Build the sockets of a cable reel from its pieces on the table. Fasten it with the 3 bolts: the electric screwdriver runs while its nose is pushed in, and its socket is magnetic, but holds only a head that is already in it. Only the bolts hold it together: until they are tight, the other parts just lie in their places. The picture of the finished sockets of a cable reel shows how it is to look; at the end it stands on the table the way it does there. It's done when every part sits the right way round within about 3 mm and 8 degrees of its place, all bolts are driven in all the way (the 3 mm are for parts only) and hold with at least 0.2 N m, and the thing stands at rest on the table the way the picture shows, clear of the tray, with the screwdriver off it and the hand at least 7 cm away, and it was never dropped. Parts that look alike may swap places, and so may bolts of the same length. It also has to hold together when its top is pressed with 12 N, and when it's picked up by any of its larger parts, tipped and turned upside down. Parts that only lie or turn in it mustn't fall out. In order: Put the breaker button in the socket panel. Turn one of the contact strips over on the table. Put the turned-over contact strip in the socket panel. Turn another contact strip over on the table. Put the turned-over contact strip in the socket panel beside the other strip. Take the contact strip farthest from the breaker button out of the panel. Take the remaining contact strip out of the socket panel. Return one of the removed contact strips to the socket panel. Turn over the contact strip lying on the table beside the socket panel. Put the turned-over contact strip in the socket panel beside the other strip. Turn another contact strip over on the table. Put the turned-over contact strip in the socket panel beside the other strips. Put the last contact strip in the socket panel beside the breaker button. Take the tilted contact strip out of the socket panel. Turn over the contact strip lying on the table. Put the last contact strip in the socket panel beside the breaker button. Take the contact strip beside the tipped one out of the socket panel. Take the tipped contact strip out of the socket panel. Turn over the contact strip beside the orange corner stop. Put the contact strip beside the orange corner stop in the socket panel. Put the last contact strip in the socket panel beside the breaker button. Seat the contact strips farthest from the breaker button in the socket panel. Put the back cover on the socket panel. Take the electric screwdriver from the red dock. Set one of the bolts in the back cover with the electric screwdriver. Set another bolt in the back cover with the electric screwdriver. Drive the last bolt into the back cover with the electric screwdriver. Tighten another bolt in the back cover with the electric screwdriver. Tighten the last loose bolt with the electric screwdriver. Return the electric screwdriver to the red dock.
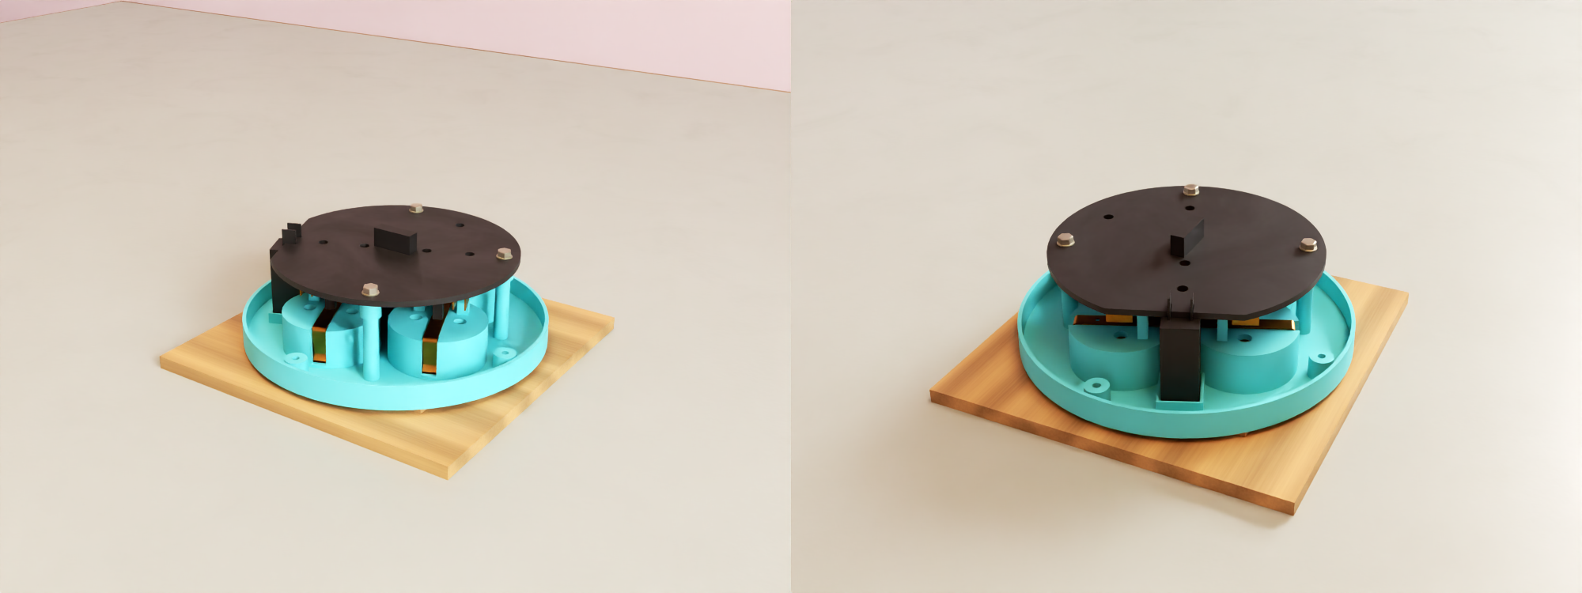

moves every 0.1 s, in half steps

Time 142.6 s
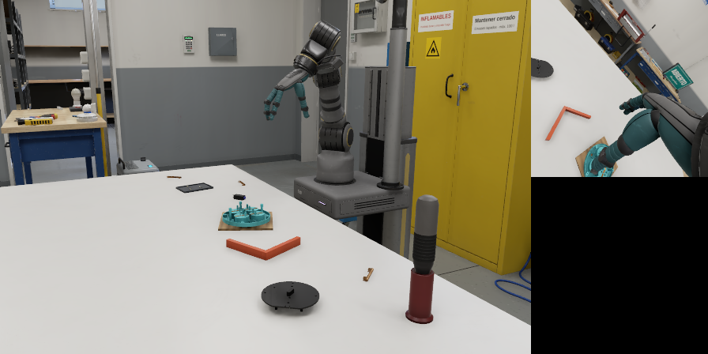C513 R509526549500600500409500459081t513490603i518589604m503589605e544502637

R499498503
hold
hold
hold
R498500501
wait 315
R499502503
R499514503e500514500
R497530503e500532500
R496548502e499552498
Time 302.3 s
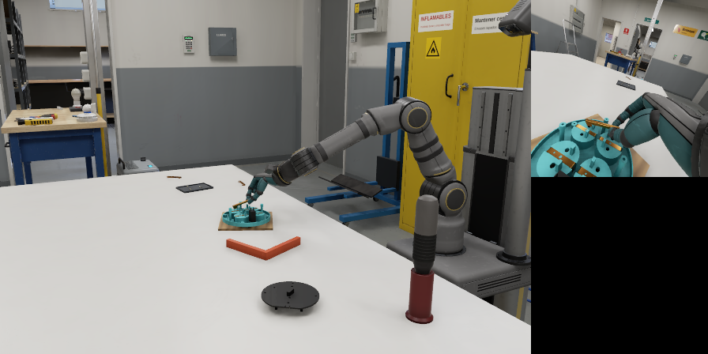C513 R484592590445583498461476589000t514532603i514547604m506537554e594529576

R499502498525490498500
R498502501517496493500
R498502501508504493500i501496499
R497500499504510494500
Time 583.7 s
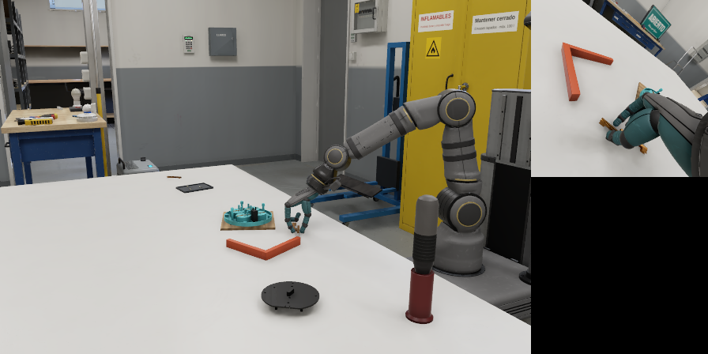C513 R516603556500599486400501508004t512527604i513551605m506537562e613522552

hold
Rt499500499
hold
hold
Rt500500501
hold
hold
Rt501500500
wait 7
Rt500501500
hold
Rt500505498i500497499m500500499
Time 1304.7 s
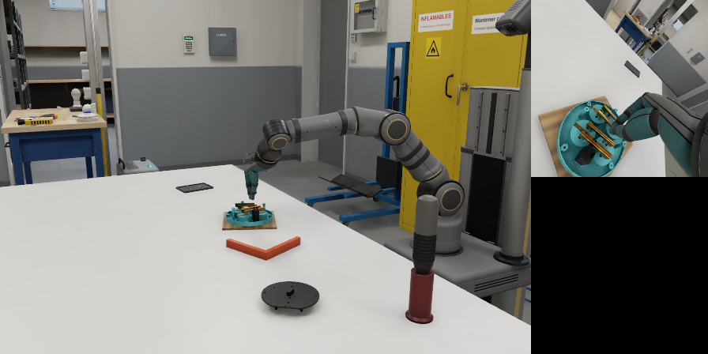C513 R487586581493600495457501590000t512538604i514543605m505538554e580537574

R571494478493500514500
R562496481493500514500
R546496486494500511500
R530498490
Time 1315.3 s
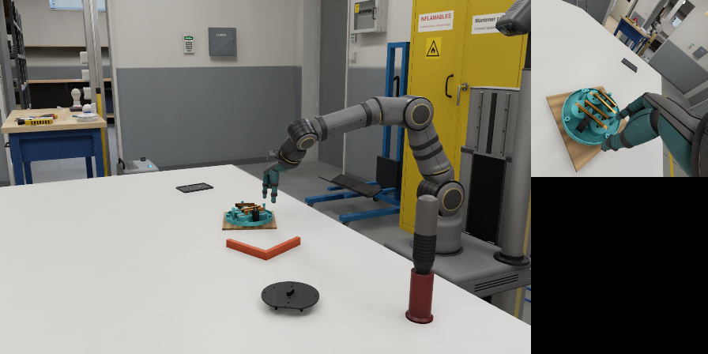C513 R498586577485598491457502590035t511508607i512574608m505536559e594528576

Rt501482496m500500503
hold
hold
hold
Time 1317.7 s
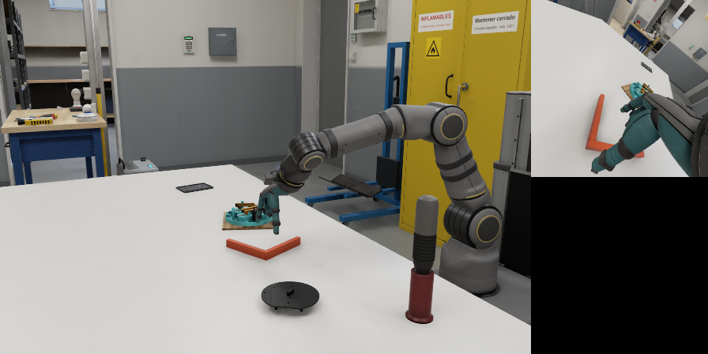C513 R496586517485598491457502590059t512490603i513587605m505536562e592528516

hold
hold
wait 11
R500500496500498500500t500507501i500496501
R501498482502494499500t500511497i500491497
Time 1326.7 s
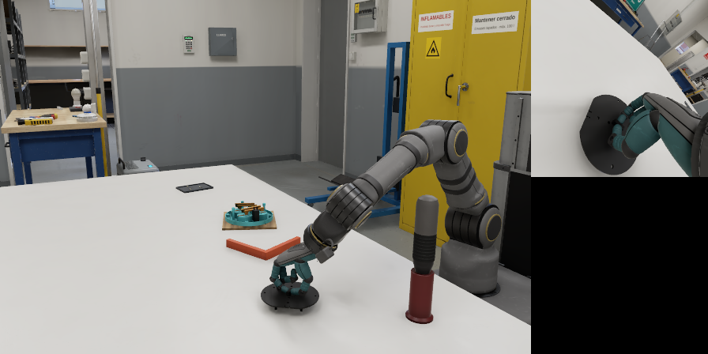C513 R506601460500600499415501552000t515532589i516547590m506538553e587535499

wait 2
Ri500498500m500499501
Rt500501499i500499500m500499502
hold
Rt500501500m500500502e511500485
Ri500500501m500500503
hold
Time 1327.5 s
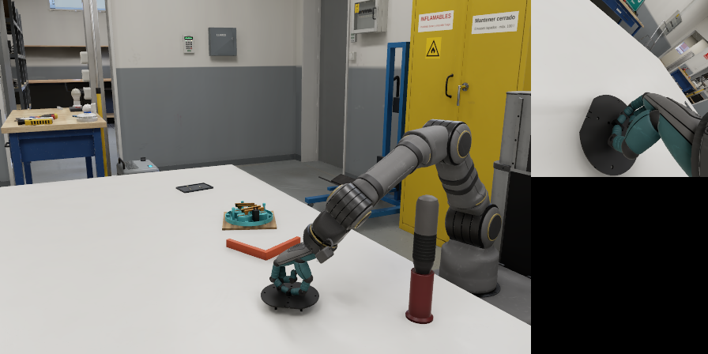C513 R506601460500600499415501552000t515531590i516547591m506537556e588535498

Rt500503499i500498500m500500501
R500502500t501504498i501497499m500500499
R500500500m500500498
Rm500500498
Rm500500498
Rm500500498
Rm500501498
hold
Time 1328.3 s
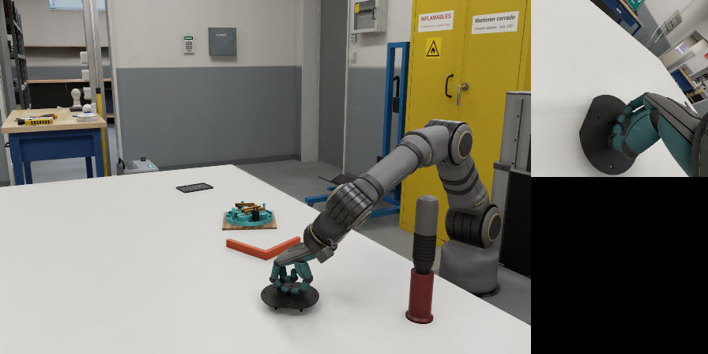C513 R506601460500600499415501552000t515532589i516547591m506538553e589535498

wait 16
R501498502
R499492503
R499482503i500496498
R497470503
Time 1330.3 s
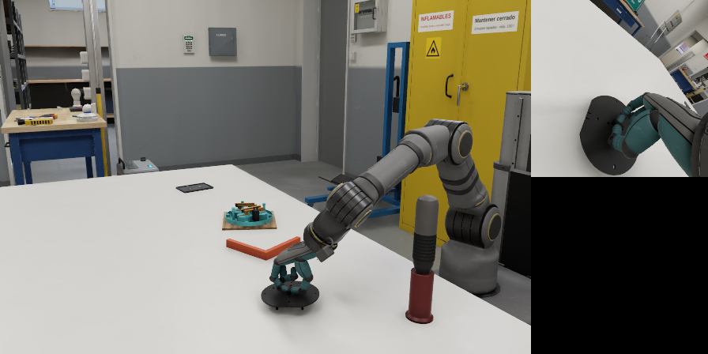C513 R506600460501600499415501552000t515532589i516547591m506538553e589535498

R499462503
R498462501
R500470500t501504499
hold
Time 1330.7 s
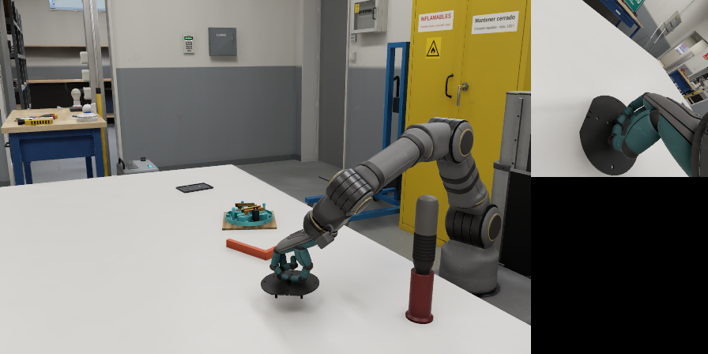C513 R506595460500600499415501552000t515532590i516547591m506538553e589534499

hold
hold
hold
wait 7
Rt500504498
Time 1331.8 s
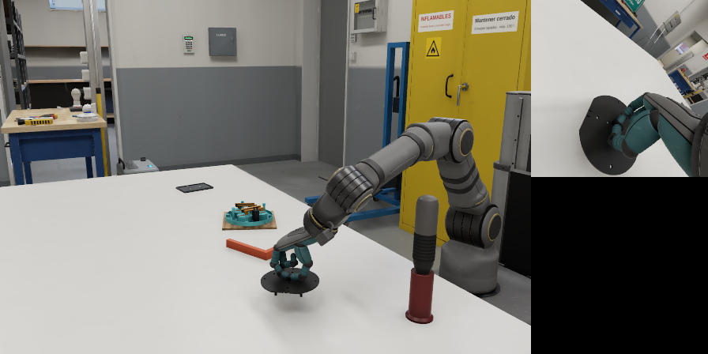C513 R506594460500600499415501552000t515532590i516547591m506538553e590534499

hold
hold
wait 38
R499490503
R499478503
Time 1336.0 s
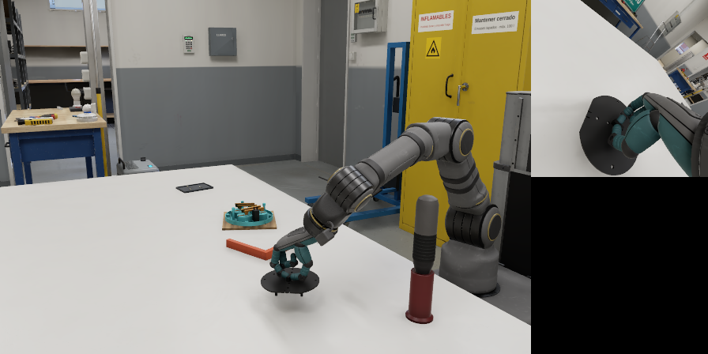C513 R506594460501600499415501552000t515532590i516547591m506538553e590534499

R499462503
R500448500
R501440497
R502440499
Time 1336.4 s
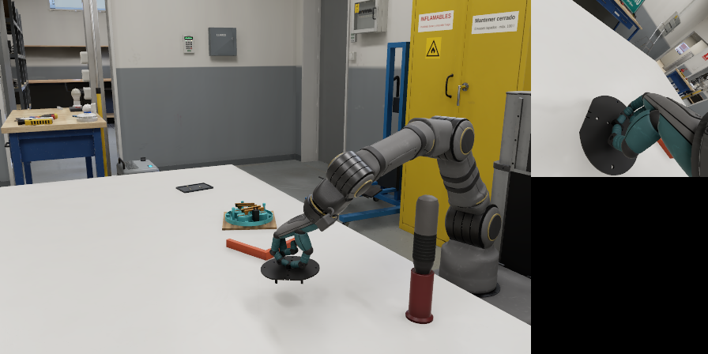C513 R506586460500600499415501552000t515532590i516547591m506538553e590533499

R500450500
R501464502
R498478501
hold
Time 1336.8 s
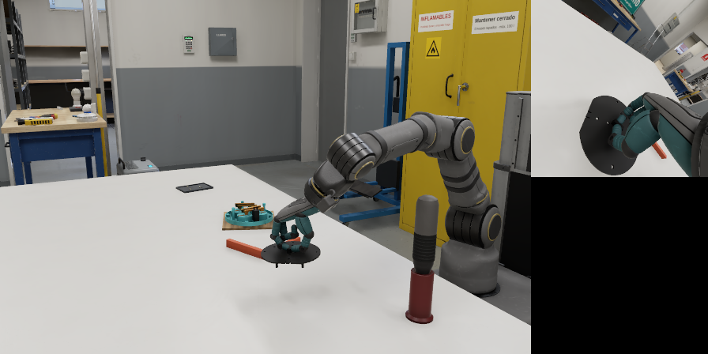C513 R507579460500600499415501552000t515532590i516547591m506538553e590533499

hold
hold
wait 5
B500498500
B498493500
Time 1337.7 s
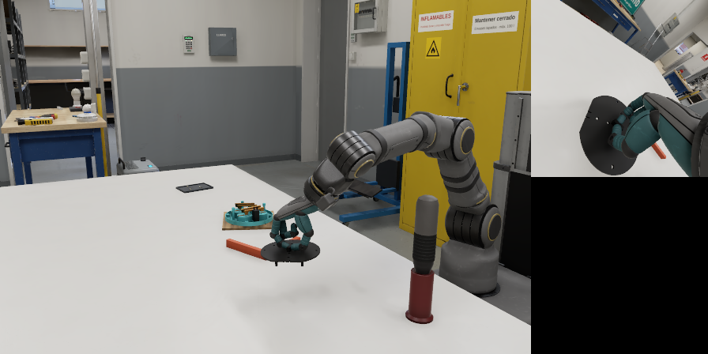C513 R506579460500600499415501552000t515532590i516547591m506538553e590533500

B495484500
B492474500
R500498504500500500500 B490465501
B488457501
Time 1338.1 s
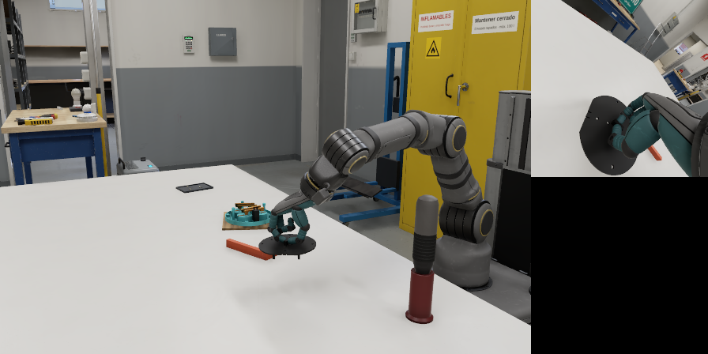C513 R505579470500600499415501552000t515532590i516547591m506538553e589533510

B486449501
B485443501
B483438501
B482435501
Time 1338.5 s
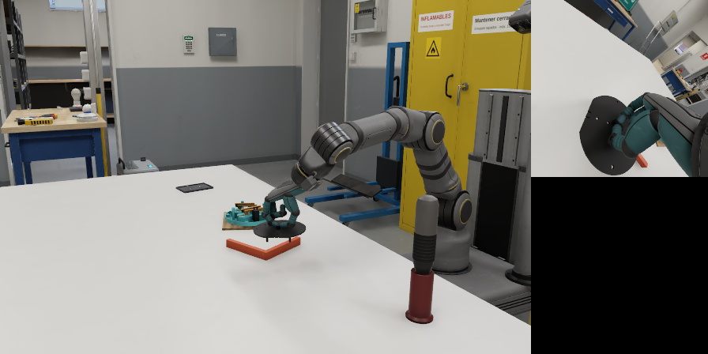C513 R502579493500600500414501552000t515532590i516547591m506538553e586533533

B481432501
B481431501
B481431501
B481432501
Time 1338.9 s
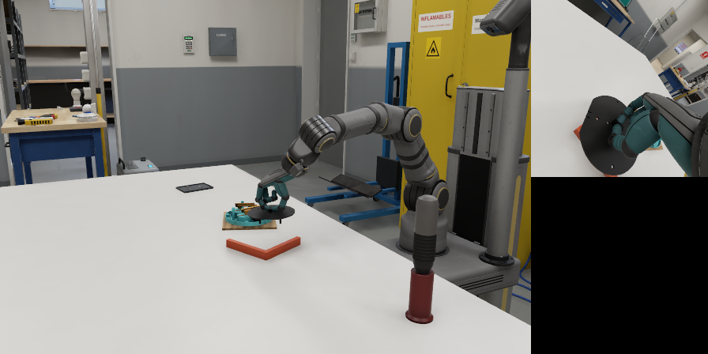C513 R498579522500600500414501551000t515532590i516547591m506538553e582533562

B482435501
B483439501
B485445501
B486452501
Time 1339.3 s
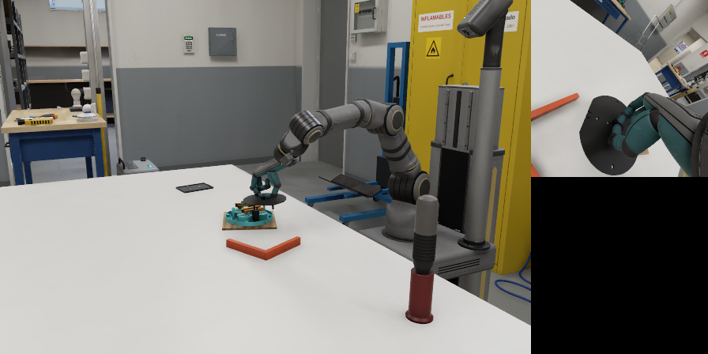C513 R495579548500600499414501551000t515532590i516547591m506538553e578533588

B488459500
B491467500
B494476500
B496486501
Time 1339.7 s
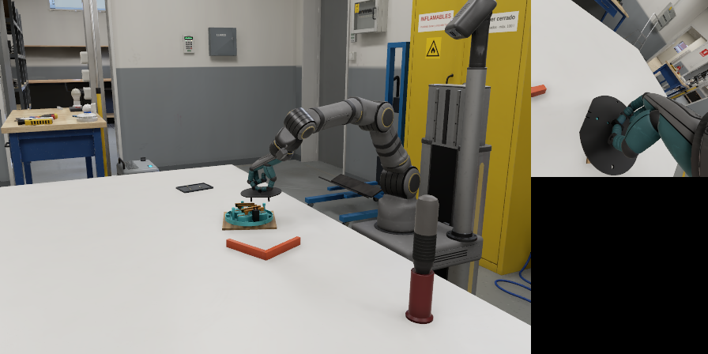C513 R492579563500600499414501551000t515532590i516547591m506538553e576533603

hold
hold
hold
hold
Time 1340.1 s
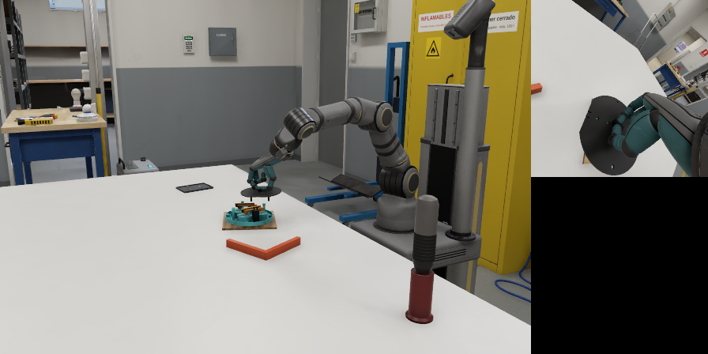C513 R492579564500600500414501551000t515532590i516547591m506538553e576533604

R499498503
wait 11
R498498505500498500500
R491498515500490500500
R480498532501478502500
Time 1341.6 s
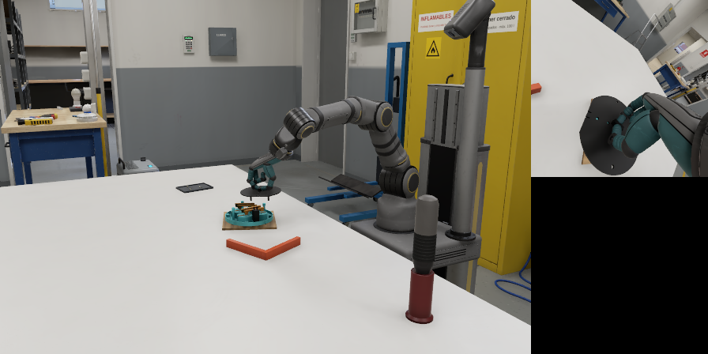C513 R492579565500600500413501550000t515532590i516547591m506538553e576533605

R468496550499462503500
R458494567499450503500
R453496580498440505500
R452502584498436505500
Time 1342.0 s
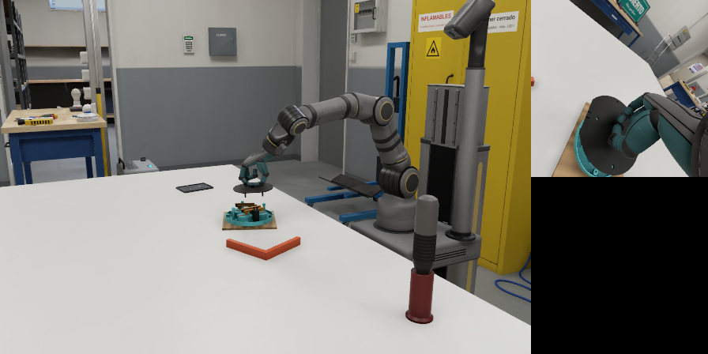C513 R486578574499600499403500526000t515532590i516547591m506538553e578529613

R457514576498440505500t500504498
R466524559500450504500
R478530535500466504500
R488528518
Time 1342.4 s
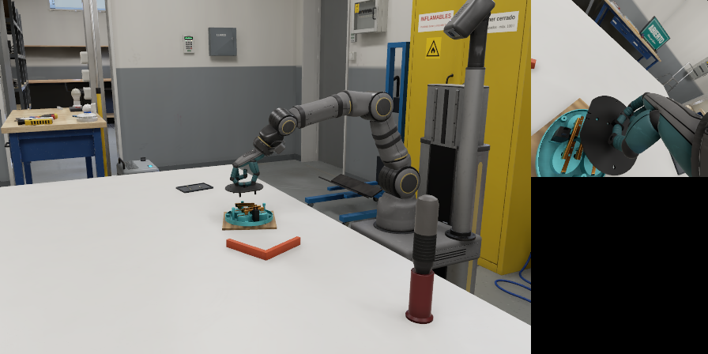C513 R479582584497600498400497496000t515533590i516547591m506538553e579527620

R496518506501492502500
hold
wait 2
R500500500
hold
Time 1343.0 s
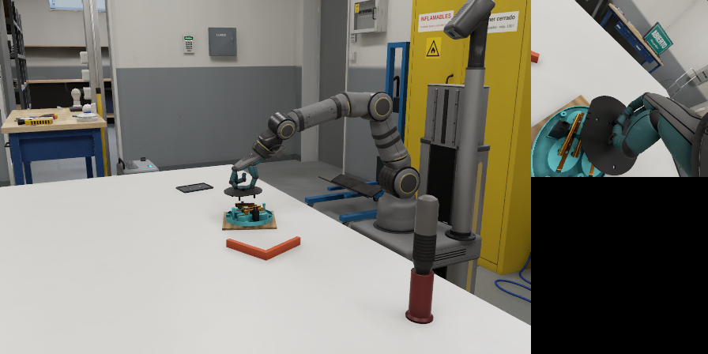C513 R479584585496600498400496492000t515533590i516547591m506538553e579527620

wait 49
R506504498498502501500
R517512493496506502500
R521522489500510504500
R523526487504510505500
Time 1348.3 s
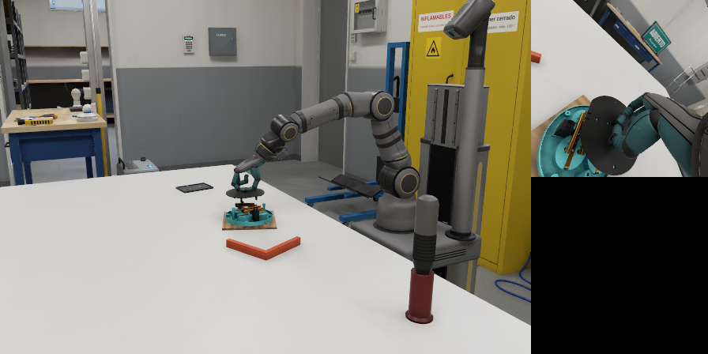C513 R481586584495600497400495495000t515533590i516547591m506538553e581527620

R515526490509506507500
R509522494511504506500
R503516497510502504500
hold
